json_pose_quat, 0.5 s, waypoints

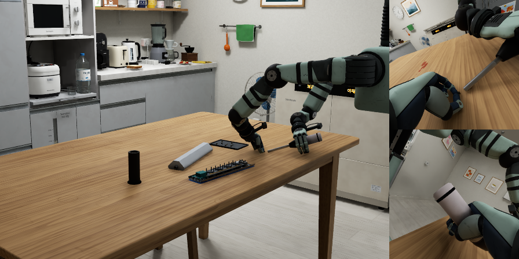R 338 32 785, -49 32 -81, -23 85 48, 0, tips 13 40 100, 18 43 103, 4 30 98, -10 37 99. L 508 90 758, -40 -23 -89, -49 87 -1, 0, tips 15 -34 90, 16 -44 91, 6 -38 53, -9 -36 47. Base. Camera -581 1826 1326, 63 -74 -23, -76 -65 1
{"right": {"position": [0.338, 0.032, 0.785], "rotation": [0.222, 0.171, -0.936, -0.214], "gripper": 0.000, "thumb": [0.013, 0.040, 0.100], "index": [0.018, 0.043, 0.103], "middle": [0.004, 0.030, 0.098], "ring": [-0.010, 0.037, 0.099]}, "left": {"position": [0.508, 0.090, 0.758], "rotation": [0.227, 0.244, -0.941, 0.063], "gripper": 0.000, "thumb": [0.015, -0.034, 0.090], "index": [0.016, -0.044, 0.091], "middle": [0.006, -0.038, 0.053], "ring": [-0.009, -0.036, 0.047]}, "base": [0.000, 0.000, 0.000]}

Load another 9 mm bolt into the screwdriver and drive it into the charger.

{"right": {"position": [0.344, 0.035, 0.785], "rotation": [0.223, 0.171, -0.936, -0.213], "thumb": [0.022, 0.064, 0.086], "index": [0.016, 0.020, 0.088], "middle": [0.004, 0.028, 0.096], "ring": [-0.010, 0.036, 0.098]}, "left": {"position": [0.508, 0.091, 0.756], "rotation": [0.227, 0.245, -0.941, 0.063], "thumb": [0.016, -0.038, 0.088], "index": [0.017, -0.041, 0.089], "ring": [-0.009, -0.036, 0.048]}}
